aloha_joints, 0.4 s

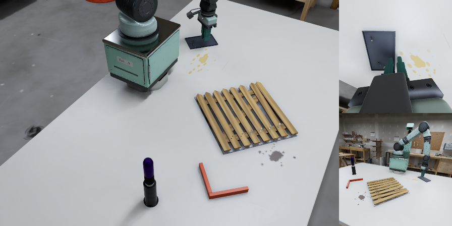R joints -73 48 0 121 3 11 12, 116 347 62, 0 1 -100, 85 -53 -1, 12. Camera 680 -920 958, -36 59 -72, 85 52 0
[-1.274, 0.840, -0.007, 2.114, 0.052, 0.189, 0.208, 0.13]

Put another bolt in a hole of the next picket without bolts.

[-1.440, 0.887, -0.005, 2.059, 0.021, 0.200, 0.216, 0.13]
